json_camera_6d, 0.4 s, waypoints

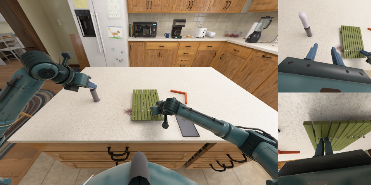R 109 118 602, -15 27 95, -96 18 -20, 6. L -246 -32 457, 11 20 97, 98 11 -13, 45. Base. Head 0 39. Camera 524, 0 -78 -63
{"right": {"position": [0.109, 0.118, 0.602], "rotation": [0.223, 0.946, -0.235, -0.964, 0.178, -0.199], "gripper": 0.006}, "left": {"position": [-0.246, -0.032, 0.457], "rotation": [0.137, -0.974, 0.181, 0.985, 0.113, -0.133], "gripper": 0.045}, "base": [0.000, 0.000, 0.000], "head": [0.001, 0.679]}

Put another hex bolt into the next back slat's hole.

{"right": {"position": [0.109, 0.116, 0.601], "rotation": [0.223, 0.946, -0.234, -0.964, 0.178, -0.199], "gripper": 0.010}, "left": {"position": [-0.245, -0.032, 0.457], "rotation": [0.137, -0.974, 0.181, 0.985, 0.113, -0.133], "gripper": 0.045}, "base": [0.000, 0.000, 0.000], "head": [-0.001, 0.679]}
